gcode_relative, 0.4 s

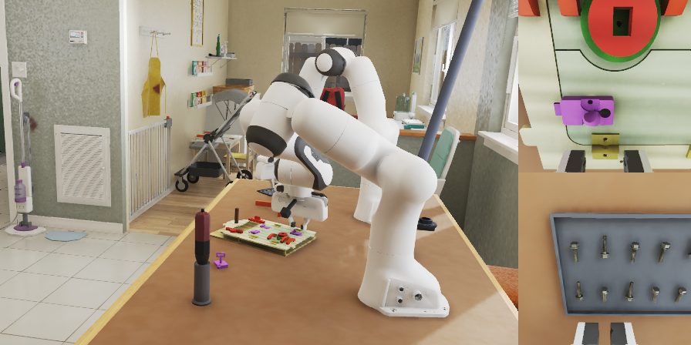R 478 -591 46, 0 0 -100, -67 -74 0, 9. L 326 -50 45, 0 -1 -100, 92 -40 0, 28. Camera 208 1623 590, 15 -96 -22, -99 -16 4

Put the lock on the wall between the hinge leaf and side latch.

T1 G91 G1 X0.0 Y-0.1 Z0.0 A0.0 B0.0 C0.0 S9.3
T2 G91 G1 X9.8 Y17.4 Z33.9 A0.3 B0.2 C9.8 S17.0
